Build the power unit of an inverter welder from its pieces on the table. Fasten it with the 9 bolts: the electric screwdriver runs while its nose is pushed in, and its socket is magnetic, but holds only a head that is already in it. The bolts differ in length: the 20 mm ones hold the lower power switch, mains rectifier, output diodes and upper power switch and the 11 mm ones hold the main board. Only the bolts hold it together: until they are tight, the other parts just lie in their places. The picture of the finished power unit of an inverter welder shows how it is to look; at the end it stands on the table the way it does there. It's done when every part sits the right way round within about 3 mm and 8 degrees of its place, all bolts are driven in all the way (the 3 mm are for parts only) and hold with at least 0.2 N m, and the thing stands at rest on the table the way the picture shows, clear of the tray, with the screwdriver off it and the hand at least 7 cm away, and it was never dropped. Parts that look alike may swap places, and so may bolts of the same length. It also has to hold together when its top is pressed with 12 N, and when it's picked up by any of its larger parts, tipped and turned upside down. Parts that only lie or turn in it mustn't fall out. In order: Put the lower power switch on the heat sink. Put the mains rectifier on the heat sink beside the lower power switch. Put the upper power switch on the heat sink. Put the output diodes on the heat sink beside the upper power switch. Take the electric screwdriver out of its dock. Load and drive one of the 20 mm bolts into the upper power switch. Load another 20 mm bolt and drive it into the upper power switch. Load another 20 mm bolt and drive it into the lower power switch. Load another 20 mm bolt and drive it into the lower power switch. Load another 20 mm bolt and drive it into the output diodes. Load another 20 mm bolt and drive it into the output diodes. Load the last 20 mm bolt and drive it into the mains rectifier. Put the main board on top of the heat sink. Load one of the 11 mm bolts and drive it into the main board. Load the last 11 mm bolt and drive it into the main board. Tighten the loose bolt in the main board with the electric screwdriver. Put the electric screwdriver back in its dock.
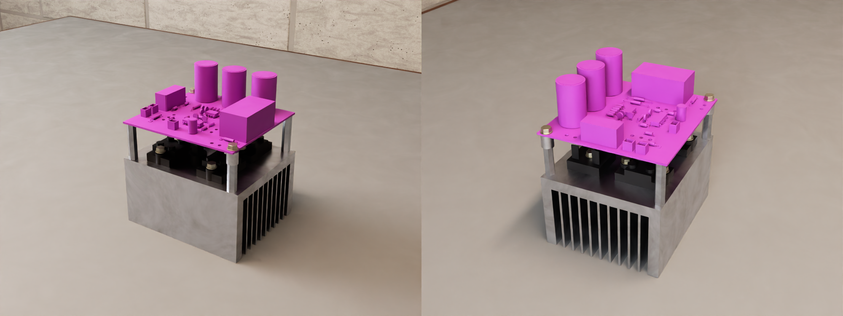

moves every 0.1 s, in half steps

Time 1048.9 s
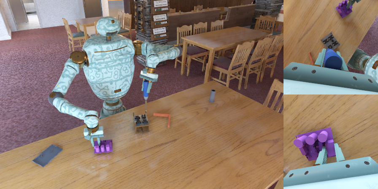C531 R425724469500600500401500487025e363660507 L505662526477593472424501564032e562618597

R509446508500496500500 L566468526501500498500
R522444517500488500500 L566466526
R537446528500478500500 L562468524
R554448535502470501500 L551474520
R564452541502464501500 L538480515
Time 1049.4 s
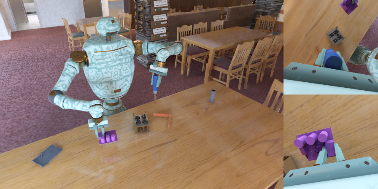C531 R434710475500600500405500470025e366656503 L520655532478594473424501565032e566616609

R571452545501460498500 L523486508
R572452548501460498500
R572454548500458500500
R574458547500454500500 L499498502
R577464547501450498500
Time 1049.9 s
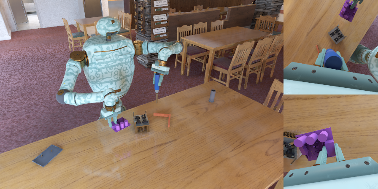C531 R454699487500600500423500436025e380653499 L523654533478594473424501565032e567615611

R580470546501446498500e576502500
R583476545498442499500
R585482544498442499500
R586484543498444499500
R588486539501446498500
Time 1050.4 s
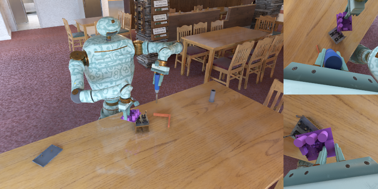C531 R476694499500600500465500406025e402652500 L523654533478594473424501565032e567615611

R588486535499448497500e590504528
R590488531499452497500
R589492530498456499500
R584496527498458499500
R569502524499464497500
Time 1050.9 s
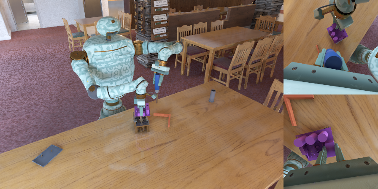C531 R498693507500600500506500400025e425651509 L523654533478594473424501565032e567615611

R551512520499474497500
R530518512499486497500
R513518505499494497500
R503514499
hold
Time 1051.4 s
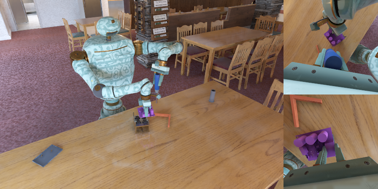C531 R504697509501600500516500401025e432652515 L523654533478594473424501565032e567615611

hold
hold
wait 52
R496500500
R491502499
R484506500502500501500
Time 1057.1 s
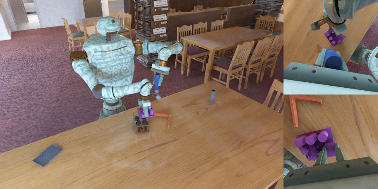C531 R503697508501600500516500401025e431653514 L523654533478594473424501565032e567615611

R476510498
R470512496
R468514495e472522493
R473516498502498501500
R482518499
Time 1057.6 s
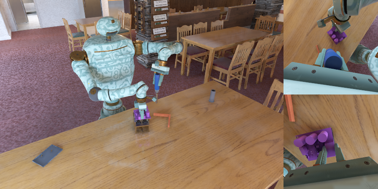C531 R497701507500600501516501401025e425657512 L523654533478594473424501565032e567615611

R491516499
R497514501
R499510502
R499506502
R497504501
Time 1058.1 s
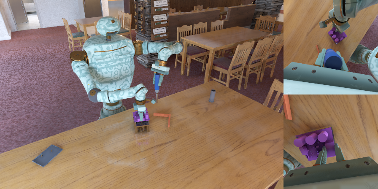C531 R496704507500600501517501401025e424659513 L523654533478594473424501565032e567615611

hold
R499502502
hold
R499502502500500500509
hold
hold
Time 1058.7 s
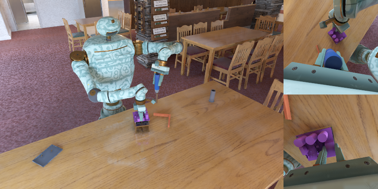C531 R496704507500600500517500401025e424659513 L522654533478594473424501565032e567615611

hold
hold
hold
hold
hold
hold
hold
hold
hold
hold
hold
hold
hold
hold
hold
hold
hold
hold
hold
hold
hold
hold
hold
hold
hold
hold
hold
hold
hold
hold
hold
hold
hold
hold
hold
hold
hold
hold
hold
R499502502500502500500
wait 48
R499502502502500501514
R499502502502500501507
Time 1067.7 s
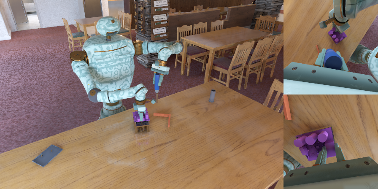C531 R496705507500600501516501401039e424659513 L523654533478594473424501565032e567615611

hold
hold
hold
R500492500
R500482500
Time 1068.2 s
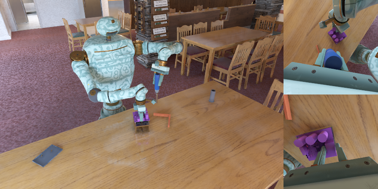C531 R496704507500600501516501401032e424659513 L523654533478594473424501565032e567615611

R499466502
R497456501
R497448501
R492448498500502500500
R479458493500508500500
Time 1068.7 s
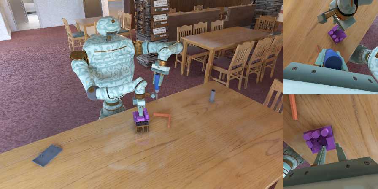C531 R495692507500600501515501401032e424653509 L523654533478594473424501565032e567615611

R461472487500514500500
R440492480500520500500
R423506474500524500500e426510472
R411518470502528501500
R408522468502530501481
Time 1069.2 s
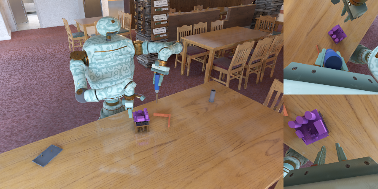C531 R477692501501600501494501400027e408653502 L523654533478594473424501565032e567615611

R406524467501532503500
R405524469499532502500e406514492
R405524469500532500500
R405524469502532501500
R405522469502532501500
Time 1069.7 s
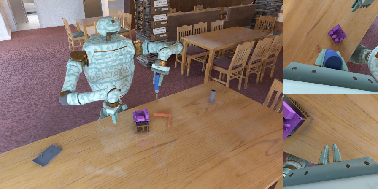C531 R453698492501600501466501406013e383655500 L522654533478594473424501565032e567615611

R407524470499532502500e413506515
R406524467499532502500
R406524467500530500500
R408522468500530500500
R409522471500532500500
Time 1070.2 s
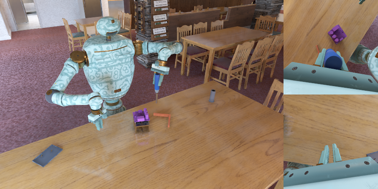C531 R428705483501600500441500419013e361655505 L522654533478594473424501565032e567615611

R407520470500532500500
R407522470499530502500e433488528
R407522470499530502500
R408522468500532500500
R406520467500532500500
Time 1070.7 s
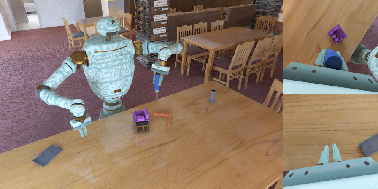C531 R404711475501600500421500439013e343651512 L523654533478594473424501565032e567615611

R405522469500532500500
R405522469500530500500
R407522470500530500500
R407524470499532502500
R407522470499532502500
